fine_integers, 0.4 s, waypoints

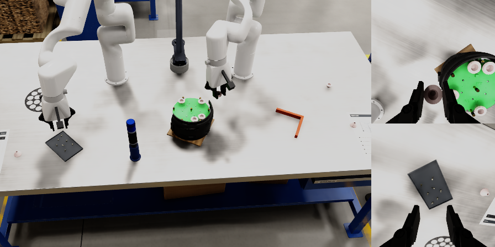R 495 -531 149, 6 -8 -99, 30 -95 9, 45. L 405 141 206, 14 12 -98, 42 -91 -5, 30. Camera 1558 -116 1337, -65 7 -75, 8 100 2
49531,-53094,14856,30167,4631,732,4451,40496,14119,20608,-29775,-6466,-2449,3046

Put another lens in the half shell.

51373,-62879,12689,28908,10934,222,4228,36405,6308,20404,-26925,-9846,-5712,1493
